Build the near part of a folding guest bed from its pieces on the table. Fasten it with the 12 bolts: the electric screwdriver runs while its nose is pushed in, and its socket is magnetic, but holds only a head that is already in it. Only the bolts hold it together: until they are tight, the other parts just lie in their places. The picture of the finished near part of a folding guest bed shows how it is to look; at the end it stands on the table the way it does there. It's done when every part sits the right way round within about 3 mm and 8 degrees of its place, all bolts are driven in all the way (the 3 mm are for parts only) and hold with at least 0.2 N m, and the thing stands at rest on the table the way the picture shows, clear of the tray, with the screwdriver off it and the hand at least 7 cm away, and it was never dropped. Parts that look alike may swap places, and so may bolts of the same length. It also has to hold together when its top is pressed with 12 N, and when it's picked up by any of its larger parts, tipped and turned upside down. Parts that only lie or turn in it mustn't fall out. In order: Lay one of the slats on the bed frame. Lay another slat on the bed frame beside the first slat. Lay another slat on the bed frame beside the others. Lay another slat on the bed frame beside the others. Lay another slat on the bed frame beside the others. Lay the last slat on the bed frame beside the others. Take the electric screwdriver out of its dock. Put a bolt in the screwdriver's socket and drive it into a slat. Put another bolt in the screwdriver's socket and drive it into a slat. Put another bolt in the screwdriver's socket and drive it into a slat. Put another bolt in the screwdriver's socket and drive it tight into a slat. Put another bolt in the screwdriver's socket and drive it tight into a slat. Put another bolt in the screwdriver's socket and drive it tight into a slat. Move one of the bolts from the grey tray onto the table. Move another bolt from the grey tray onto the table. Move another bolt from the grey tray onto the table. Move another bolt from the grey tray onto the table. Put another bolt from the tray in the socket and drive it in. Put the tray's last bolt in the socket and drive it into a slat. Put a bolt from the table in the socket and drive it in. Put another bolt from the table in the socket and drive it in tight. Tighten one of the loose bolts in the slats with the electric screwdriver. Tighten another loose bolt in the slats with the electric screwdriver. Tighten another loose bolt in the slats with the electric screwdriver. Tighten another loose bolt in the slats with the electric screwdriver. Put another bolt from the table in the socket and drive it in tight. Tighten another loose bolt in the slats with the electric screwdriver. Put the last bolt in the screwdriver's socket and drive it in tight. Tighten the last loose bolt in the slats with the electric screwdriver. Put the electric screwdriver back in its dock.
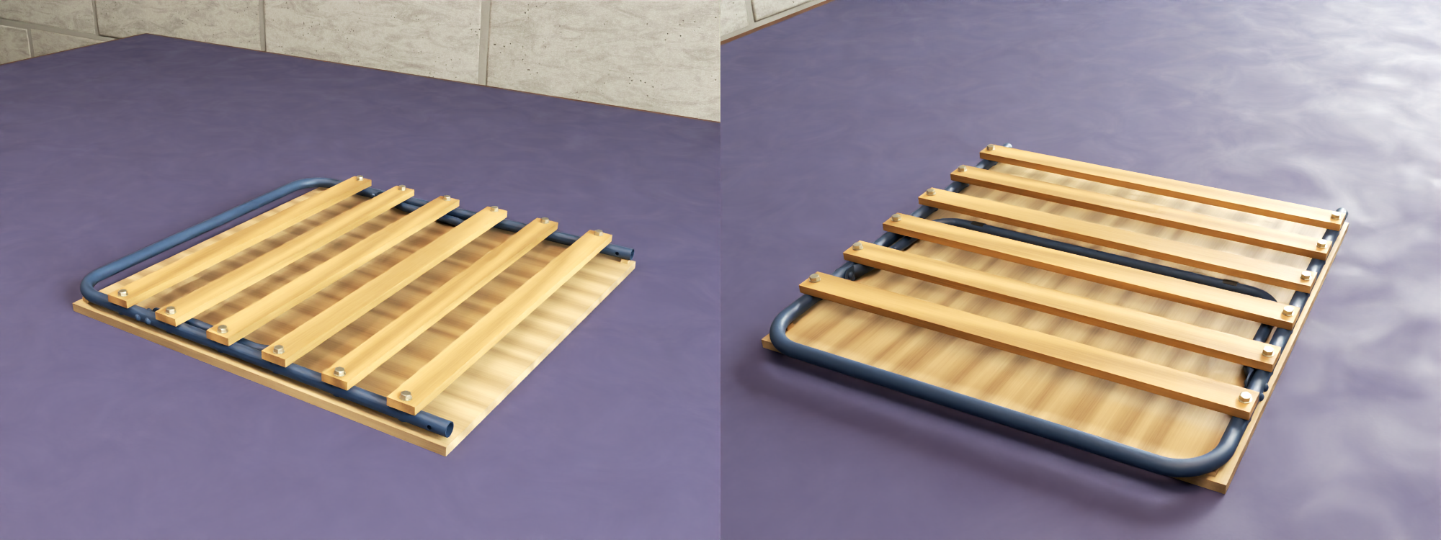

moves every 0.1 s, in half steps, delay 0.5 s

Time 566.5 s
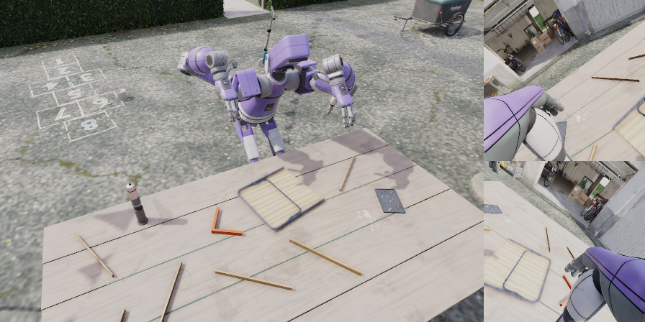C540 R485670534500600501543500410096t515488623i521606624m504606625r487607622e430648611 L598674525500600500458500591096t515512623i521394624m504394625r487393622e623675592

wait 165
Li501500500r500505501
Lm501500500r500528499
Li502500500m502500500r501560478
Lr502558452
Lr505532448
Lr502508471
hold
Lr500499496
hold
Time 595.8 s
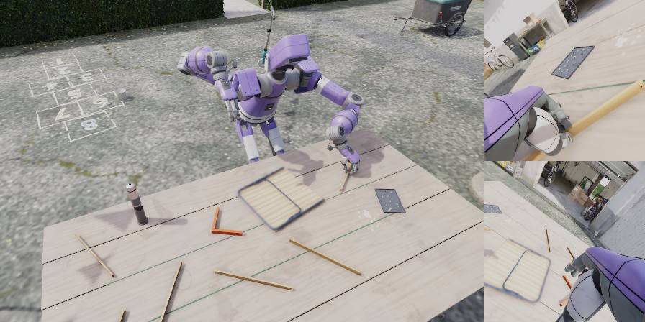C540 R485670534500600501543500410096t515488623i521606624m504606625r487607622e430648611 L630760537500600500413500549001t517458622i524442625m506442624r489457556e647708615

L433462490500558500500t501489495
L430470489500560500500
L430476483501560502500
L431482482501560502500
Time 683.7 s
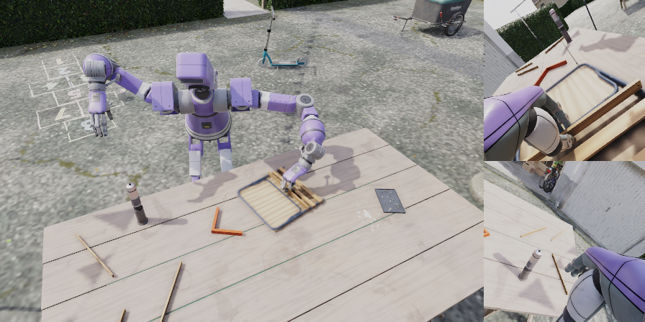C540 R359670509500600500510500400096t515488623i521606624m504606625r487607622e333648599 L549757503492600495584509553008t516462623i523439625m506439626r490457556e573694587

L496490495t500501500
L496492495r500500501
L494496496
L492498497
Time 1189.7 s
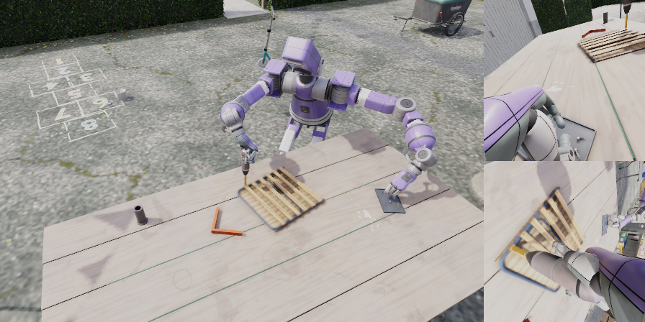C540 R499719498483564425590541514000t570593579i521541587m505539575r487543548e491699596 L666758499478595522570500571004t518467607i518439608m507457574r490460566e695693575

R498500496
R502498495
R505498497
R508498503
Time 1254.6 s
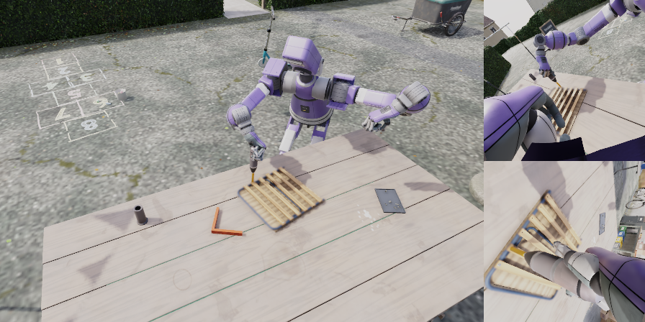C540 R508720504479563426591540508000t569594579i521539586m505539575r488543547e492711599 L637688518499600500600501493004t518467607i518439608m506457574r490460566e687681566

hold
hold
Rm501500493
hold
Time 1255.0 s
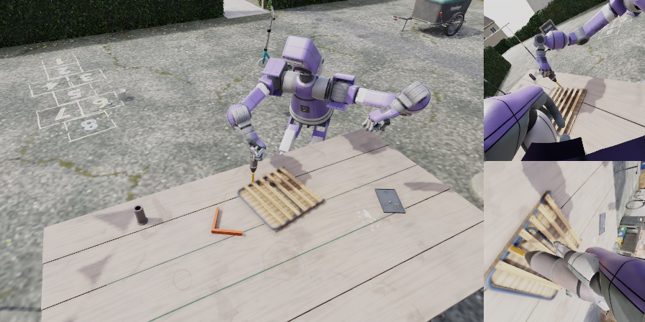C540 R508720504480564426591540509000t570593579i521540586m505539575r488543547e492711599 L636687518499600500600501493004t518467607i518439608m506457574r490460566e687681566

hold
hold
hold
hold
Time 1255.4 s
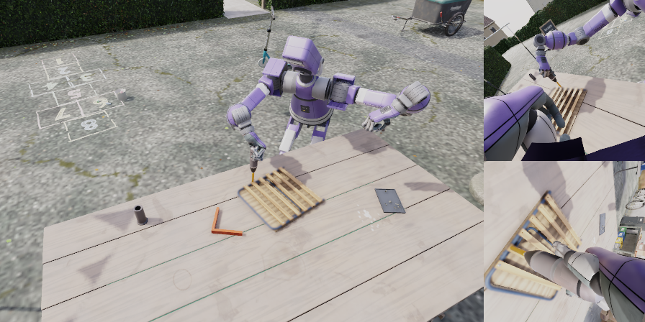C540 R507720504480564426591540509000t570593579i521540586m505540575r488543547e492711599 L636687518499600500600501493004t518467607i518439608m506457574r490460566e687681566

hold
R497506499
hold
hold
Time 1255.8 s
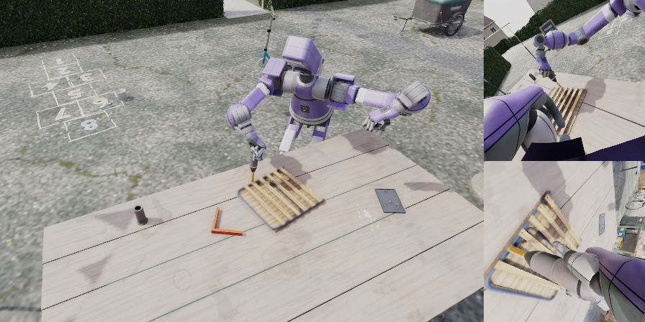C540 R508720504479564426591540509000t570593579i521540586m505539574r488543547e492711599 L637687518499600500600501493004t518467607i518439608m506457574r490460566e687681566

R498502501
R499498503
R499494503
R501492502
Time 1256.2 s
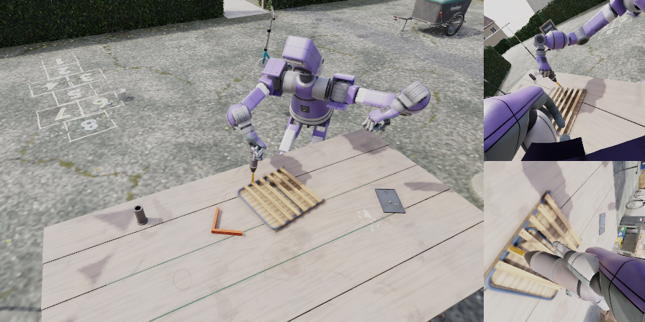C540 R508720504479564426591540508000t570593579i521540586m505539574r488543547e492711599 L637687518499600500600501493004t518467607i518439608m506457574r490460566e687681566

R501494502
hold
hold
hold
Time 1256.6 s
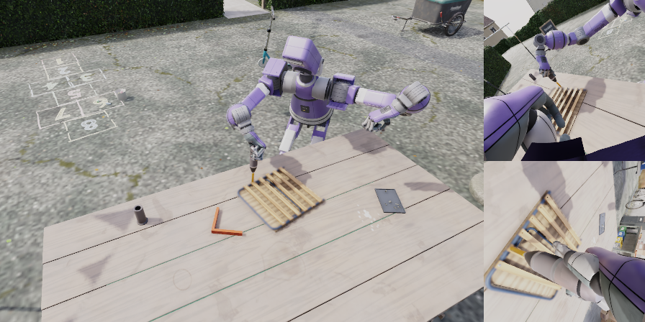C540 R508719505479564426591540508000t570593579i521540586m505539574r488543547e492711599 L637688518499600500600501493004t518467607i518439608m506457574r490460566e687681566

hold
hold
hold
R501498502
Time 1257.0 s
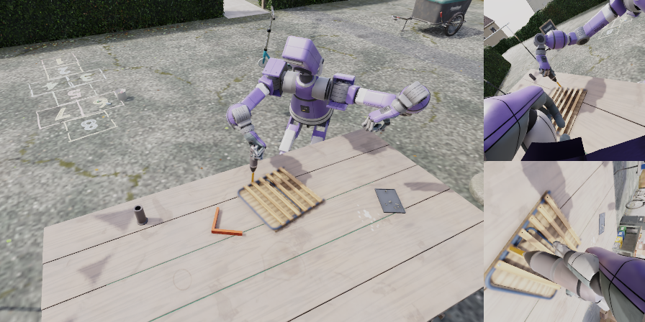C540 R508719505479563425591540508000t570593579i521540586m505539574r488543547e492712599 L636688518499600500600501493004t518467607i518439608m506457574r490460566e687681566

R500500500
R500502500
R500504500
R500506500
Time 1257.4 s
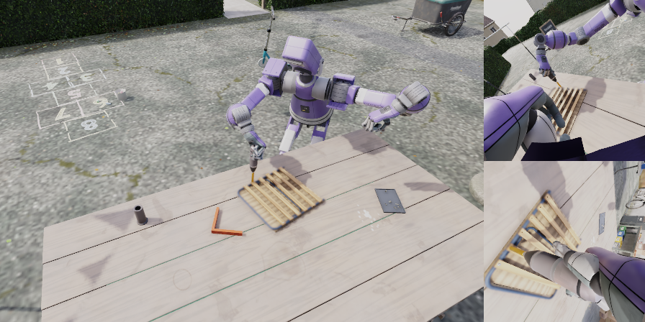C540 R508719505479563425591540508000t570593579i521540586m505539575r488543547e492712599 L636688518499600500600501493004t518467607i518439608m506457574r490460566e687681566

R500508500
R500510500
hold
R498508501
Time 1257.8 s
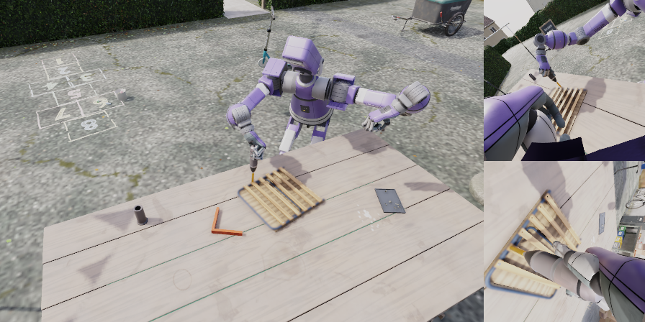C540 R508719504479563425591540508000t570593579i521540586m505539575r488543547e492712599 L636687518499600500600501493004t518467607i518439608m506457574r490460566e687681566

hold
R499508498
hold
hold
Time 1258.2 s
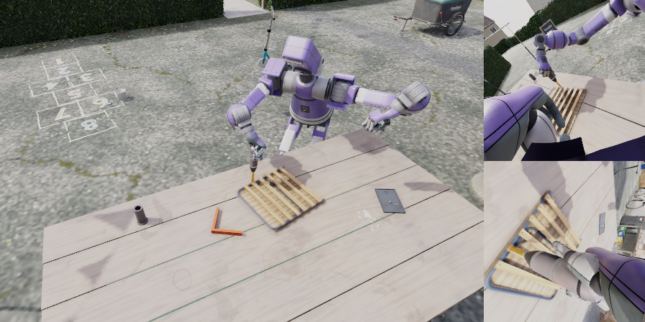C540 R508720504479563425591540508000t570593579i521540586m505539574r488543547e492712599 L637687518499600500600501493004t518467607i518439608m506457574r490460566e687681566

hold
hold
hold
hold
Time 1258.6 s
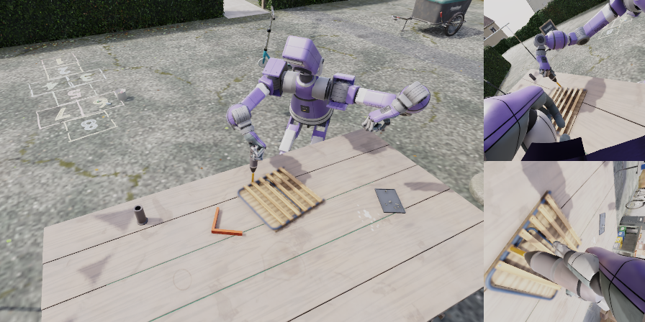C540 R508720504479563425591540508000t570593579i521540586m505539574r488543547e492712599 L637687518499600500600501493004t518467607i518439608m506457574r490460566e687681566

hold
hold
R498508501
hold
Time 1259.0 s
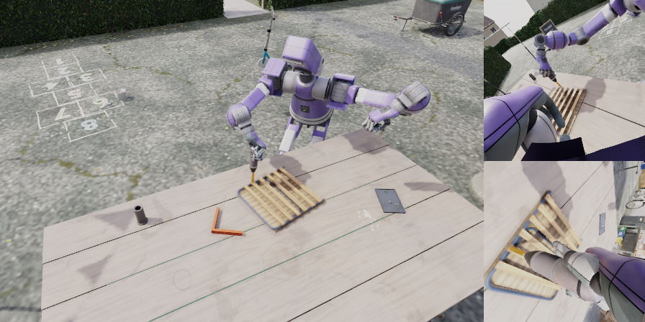C540 R508720504479563426591540508000t570593579i521540586m505539574r488543547e492712599 L637687518499600500600501493004t518467607i518439608m506457574r490460566e687681566

hold
hold
hold
R499508498
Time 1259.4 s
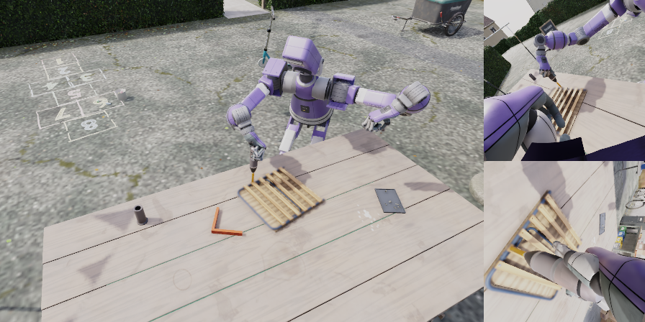C540 R508720504479563426591540508000t570593579i521540586m505539574r488543547e492712599 L637687518499600500600501493004t518467607i518439608m506457574r490460566e687681566

hold
hold
hold
hold
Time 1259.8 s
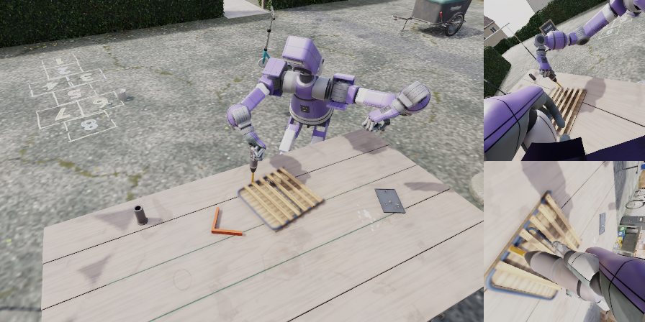C540 R508720504479563425591540508000t570593579i521540586m505539574r488543547e492712599 L637687518499600500600501493004t518467607i518439608m506457574r490460566e687681566

hold
hold
R498508501
hold
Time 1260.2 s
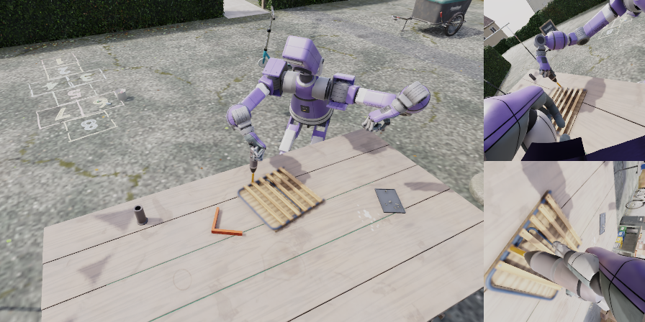C540 R508720504479563426591540508000t570593579i521540586m505539574r488543547e492712599 L637687518499600500600501493004t518467607i518439608m506457574r490460566e687681566

hold
hold
hold
hold
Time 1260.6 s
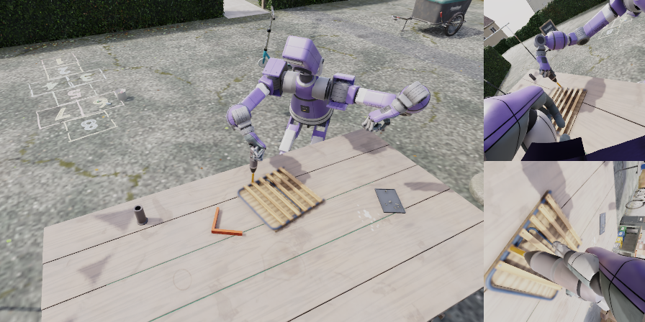C540 R508720504479563426591540508000t570593579i521540586m505539574r488543547e492712599 L637687518499600500600501493004t518467607i518439608m506457574r490460566e687681566

hold
hold
hold
hold
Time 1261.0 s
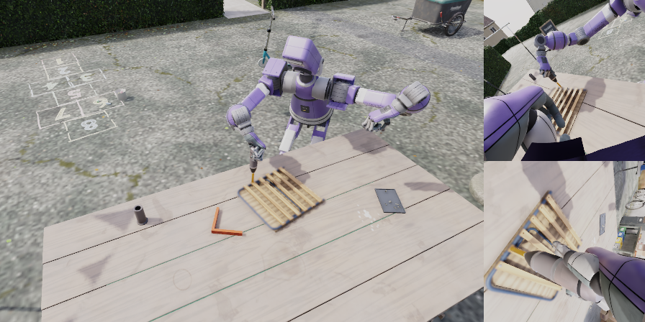C540 R507721504479563425591540508000t570593579i521540586m505539574r488543547e492712599 L637687518499600500600501493004t518467607i518439608m506457574r490460566e687681566

hold
R499504498
R500498500
R509496500499500507500
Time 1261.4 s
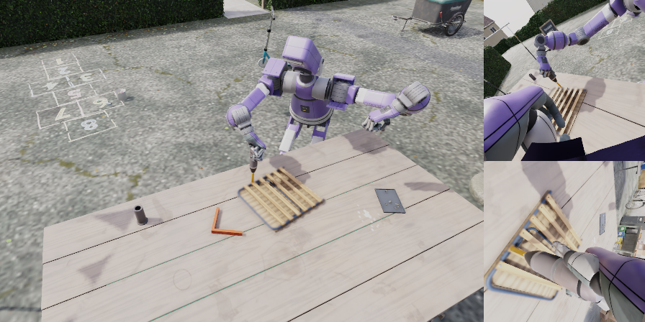C540 R508721504479563425591540508000t570593579i521540586m505539574r488543547e492712599 L637687518499600500600501493004t518467607i518439608m506457574r490460566e687681566

R522498500500500518500
R540502501499500527500
R551504500498500534500
R552508502498500538500
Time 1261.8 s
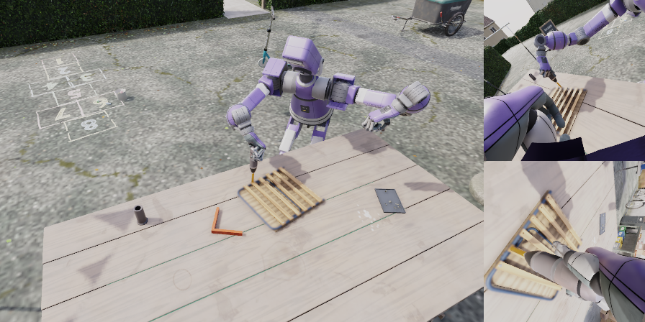C540 R507720504479563426591540508000t570593579i521540586m505539574r488543547e492712599 L637687518499600500600501493004t518467607i518439608m506457574r490460566e687681566

R554512501499500540500
R545510501500500533500
R531506501500500524500
R514490502
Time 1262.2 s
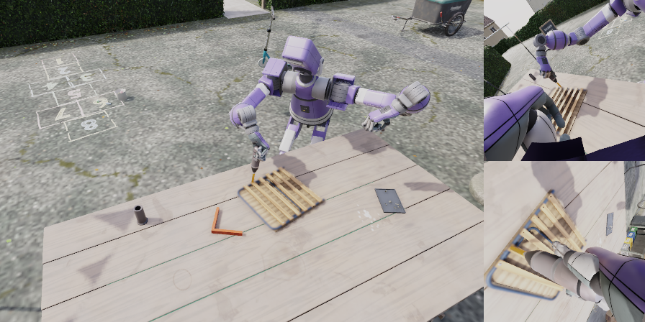C540 R513720504471560425585552508000t570593579i521540586m505539574r488543547e494711597 L636688518499600500600500493004t518467607i518439608m506457574r490460566e687681566

R496474502500500496500
R471458500500498478500
R447450501503498463500
R436452500504500456500
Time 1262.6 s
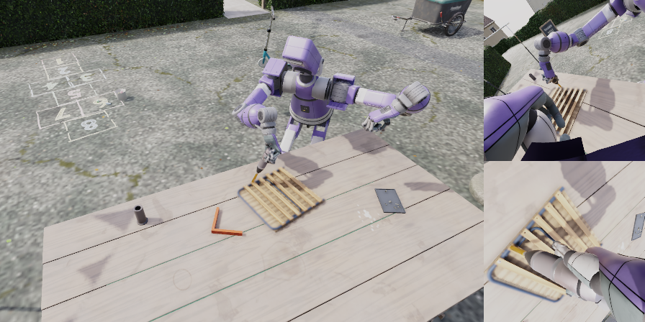C540 R522722504456550425569572507000t570593579i521540586m505539575r488543547e499710594 L637688518499600500600500493004t518467607i518439608m506457574r490460566e687681566

R436464500503500454500
R452478501501500464500
R467486500500500478500
R485494501501500488500
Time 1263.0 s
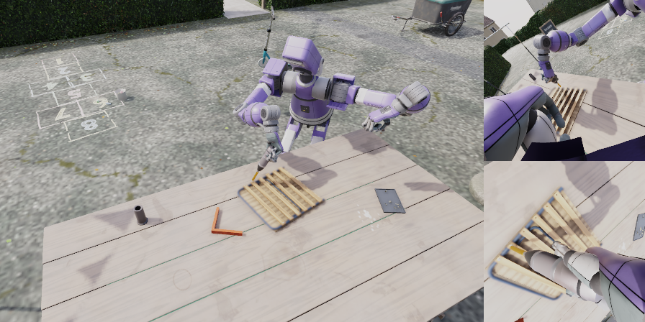C540 R520716504460552425574567507000t570593579i521540586m505539575r488543547e496708595 L637688518499600500600501493004t518467607i518439608m506457574r490460566e687681566

hold
hold
hold
R500498500
